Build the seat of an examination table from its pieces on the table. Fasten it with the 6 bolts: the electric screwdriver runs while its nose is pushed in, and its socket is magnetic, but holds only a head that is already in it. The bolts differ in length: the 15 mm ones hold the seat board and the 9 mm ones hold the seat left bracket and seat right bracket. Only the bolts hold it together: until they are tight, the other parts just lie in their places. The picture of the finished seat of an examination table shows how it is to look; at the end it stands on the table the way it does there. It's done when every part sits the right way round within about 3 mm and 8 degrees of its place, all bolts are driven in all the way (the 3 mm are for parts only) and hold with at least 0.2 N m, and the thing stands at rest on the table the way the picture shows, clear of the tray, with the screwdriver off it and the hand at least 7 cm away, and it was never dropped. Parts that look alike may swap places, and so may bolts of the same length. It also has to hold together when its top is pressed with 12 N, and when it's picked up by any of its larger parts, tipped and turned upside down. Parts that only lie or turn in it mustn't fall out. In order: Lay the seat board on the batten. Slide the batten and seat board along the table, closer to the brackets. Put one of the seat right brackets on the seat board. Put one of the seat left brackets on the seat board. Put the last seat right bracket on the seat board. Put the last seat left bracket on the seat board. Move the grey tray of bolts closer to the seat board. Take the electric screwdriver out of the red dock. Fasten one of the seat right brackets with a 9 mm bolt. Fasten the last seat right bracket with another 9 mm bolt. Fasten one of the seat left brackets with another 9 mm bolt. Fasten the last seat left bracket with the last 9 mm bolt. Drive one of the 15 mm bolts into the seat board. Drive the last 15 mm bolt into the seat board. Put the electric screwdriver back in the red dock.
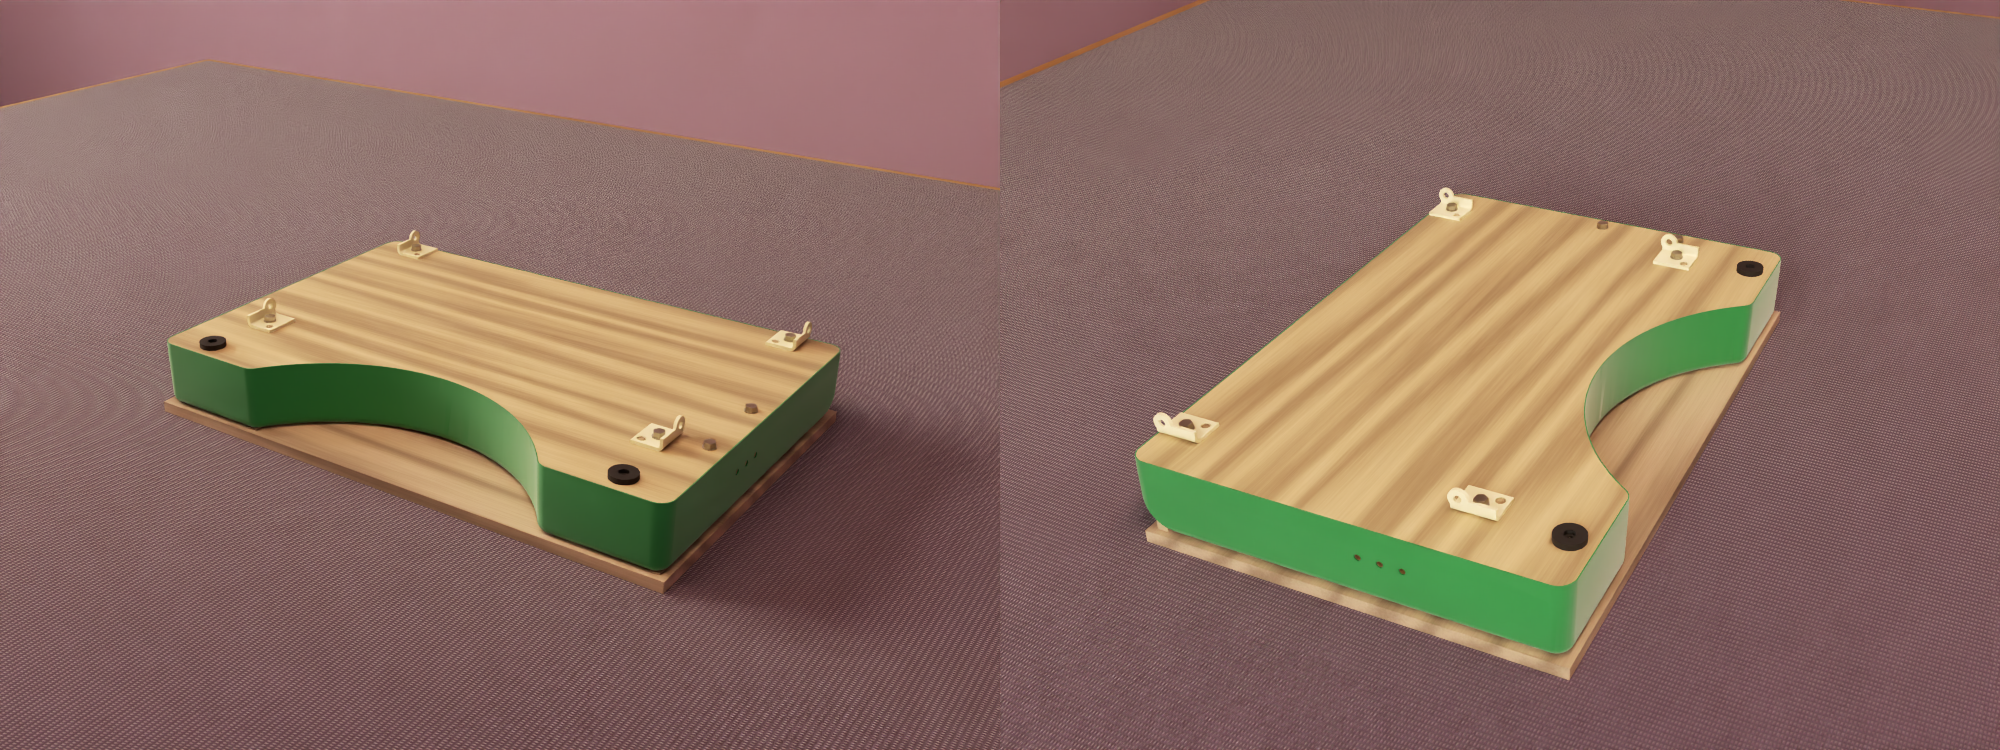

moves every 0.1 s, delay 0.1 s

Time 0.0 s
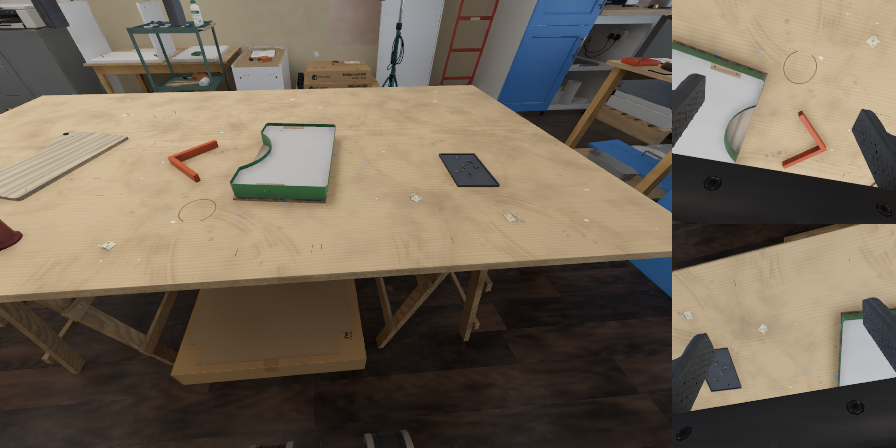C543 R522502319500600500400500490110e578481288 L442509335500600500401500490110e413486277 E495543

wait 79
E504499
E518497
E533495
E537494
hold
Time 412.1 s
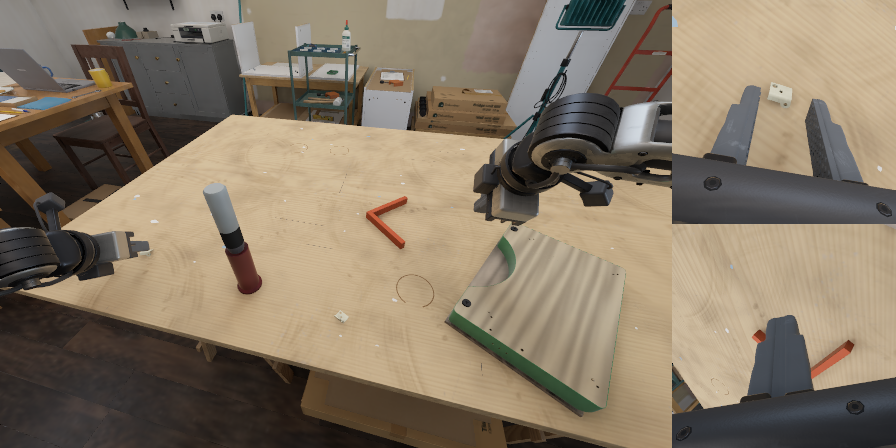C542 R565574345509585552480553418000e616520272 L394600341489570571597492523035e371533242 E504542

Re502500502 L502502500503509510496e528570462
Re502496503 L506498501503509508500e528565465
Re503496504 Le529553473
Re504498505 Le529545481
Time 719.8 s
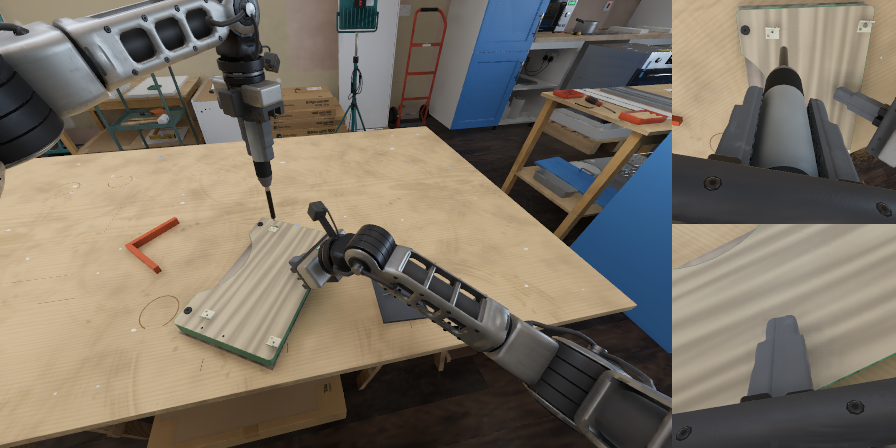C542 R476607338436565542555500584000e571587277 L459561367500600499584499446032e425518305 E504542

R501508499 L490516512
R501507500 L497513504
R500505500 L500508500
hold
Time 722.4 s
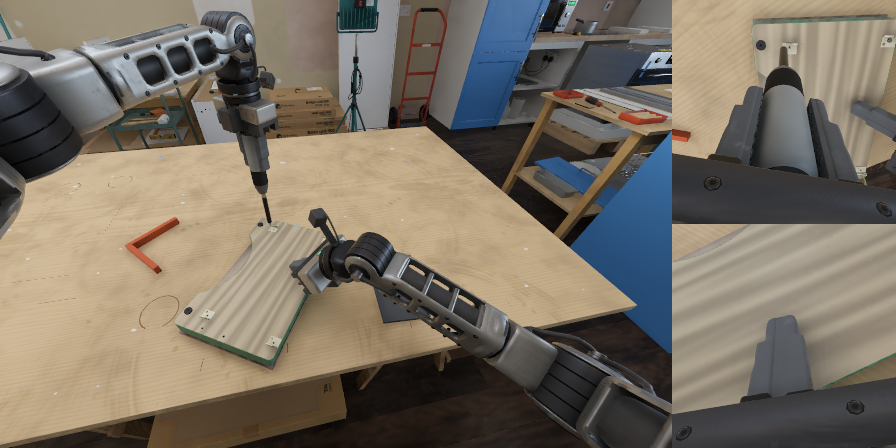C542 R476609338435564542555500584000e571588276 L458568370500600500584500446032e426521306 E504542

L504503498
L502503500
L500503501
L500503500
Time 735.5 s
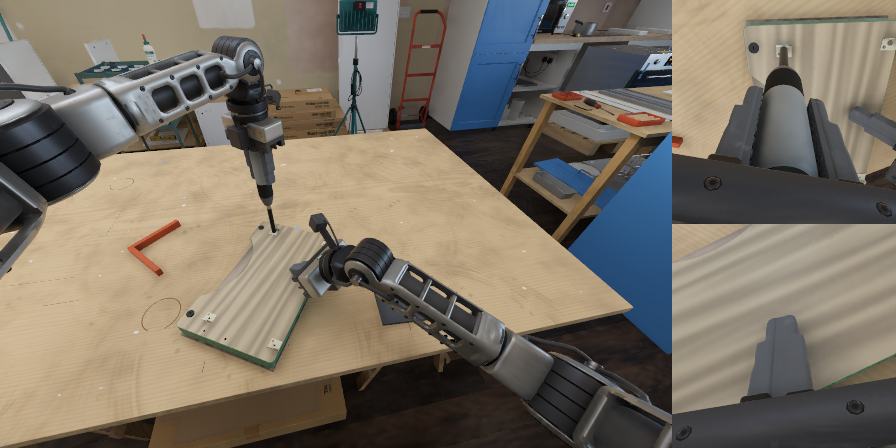C541 R476611338435563543555500584000e570589274 L459574369500600500584500446032e425529307 E504542

R503504498 L500470500
R505497497 L500473499
R511490497502496495500 L500476500
R516485497509490490500 L500482500
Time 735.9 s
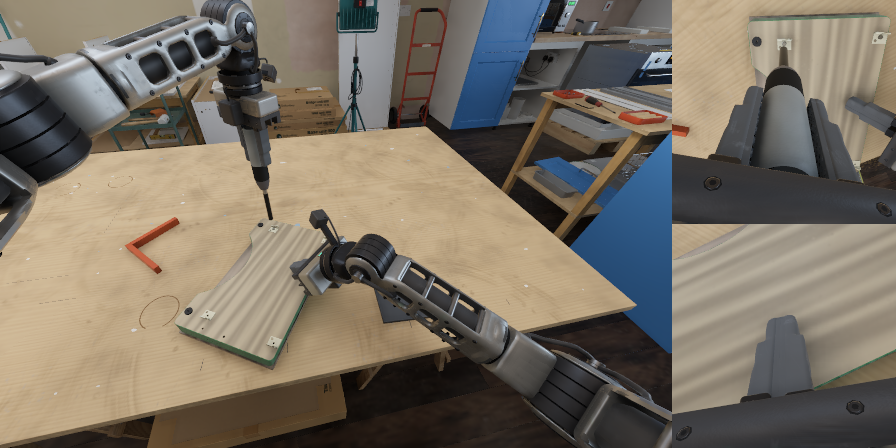C542 R477609337436564542555500584000e571589274 L459563369500600500584500446032e427522306 E504542

R521488498514484485500 L501489500
R523495499516479481500
R525500499516477479500 L500499500
R525502499516476479514
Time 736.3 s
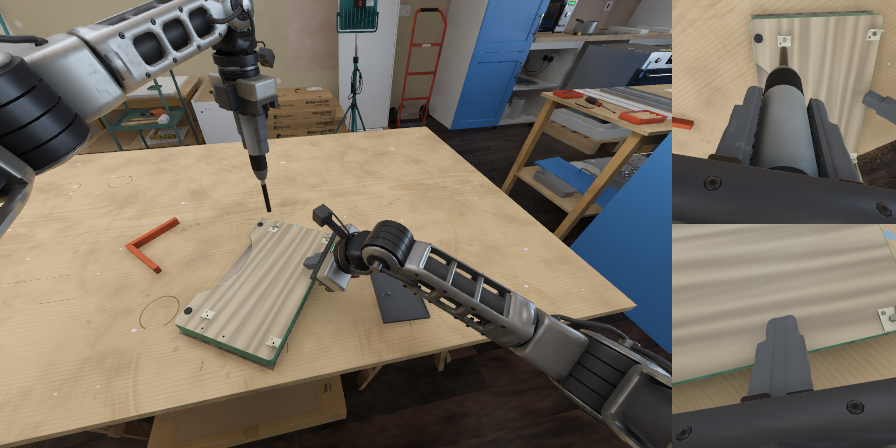C542 R485605336440569541533474591000e579582279 L459558369500600500584500446032e428520306 E504542

R525501499516475480506
R526501499516475480500
R526501498515474480503
R526501498514473480500
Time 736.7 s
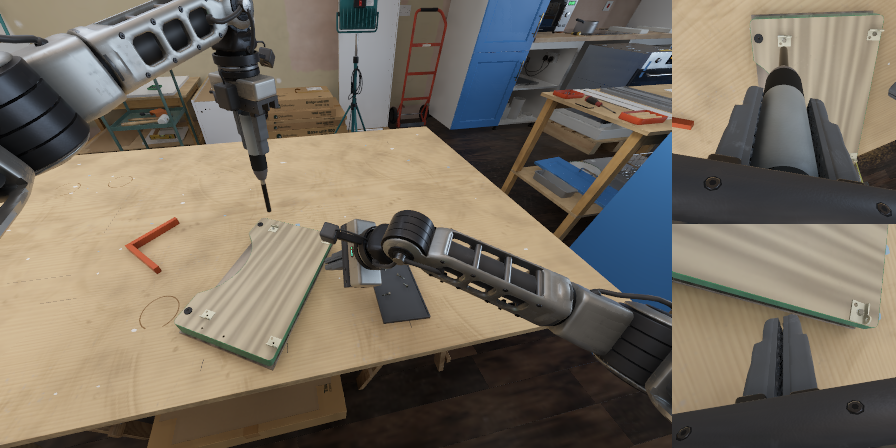C542 R497605336448576538488449585002e589572282 L459558369500600500584500446032e428520306 E504542

R526501498513473481500
R526501498513473481504
R526501499512472481500
R526501499511472481500
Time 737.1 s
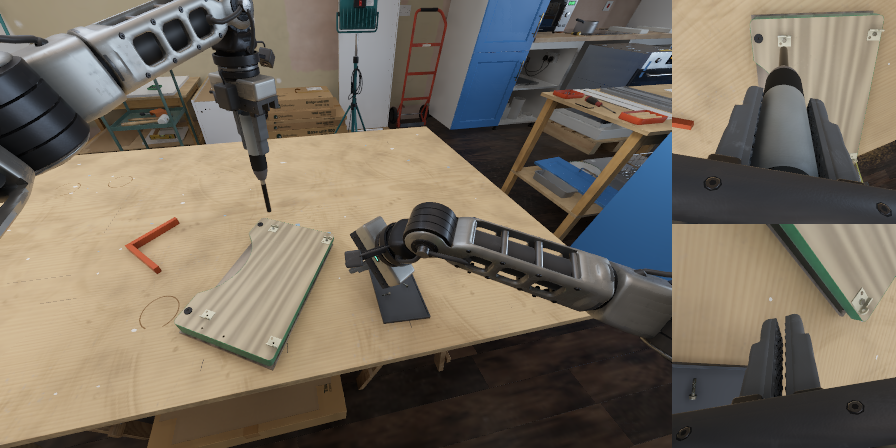C542 R508606335456582536442443559005e597563283 L459558369500600500584500446032e428520306 E504542

R525500499511471481500
R525500499510470482504
R525500499509470482500
R526501498509470482500
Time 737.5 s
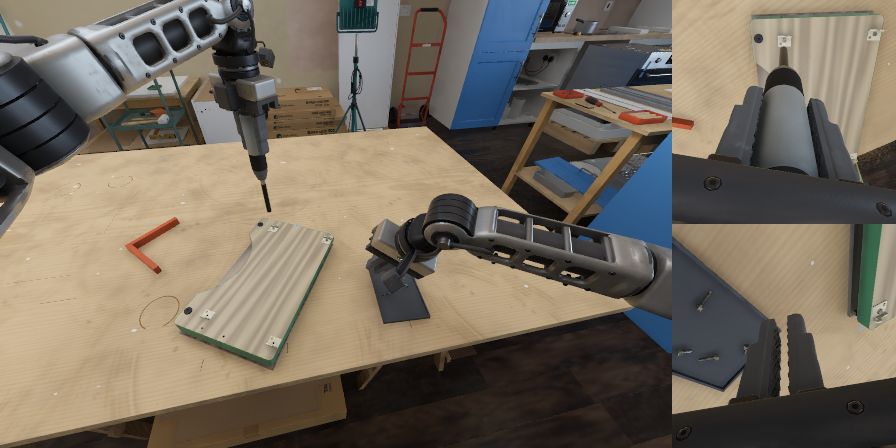C542 R520606335465588532409460512008e603553283 L459558369500600500584500446032e428520306 E504542

R526501498508469482500
R526501498507469483500
R524504499506470483500
R523509499505470484500
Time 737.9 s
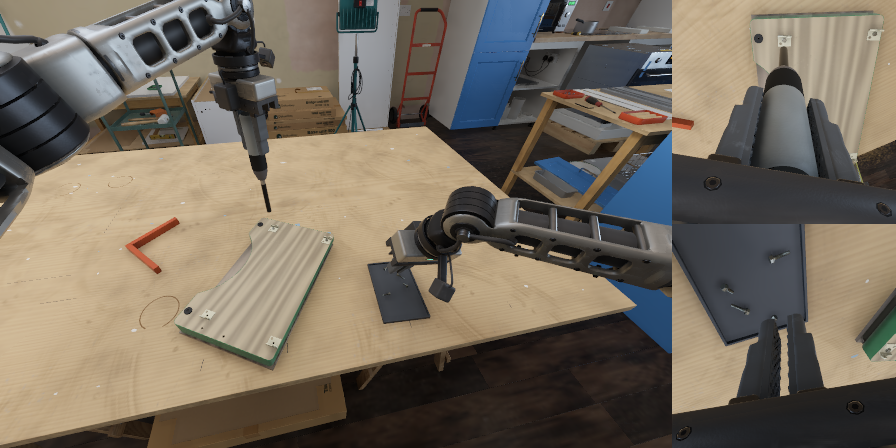C542 R530606335473592530406482470008e607549281 L459558369500600500584500446032e428520306 E504542

R518513500503477488500
R510516499502489494500
R503513498501497498500
R500506499
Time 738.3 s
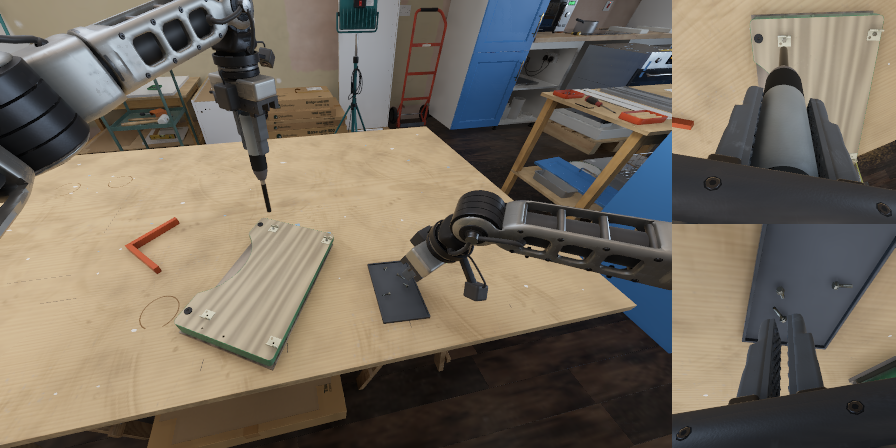C542 R538611334480594527419500441008e608547280 L459558369500600500584500446032e428520306 E504542

R500501500500500500500
hold
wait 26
R499500500
R498503502500499500500
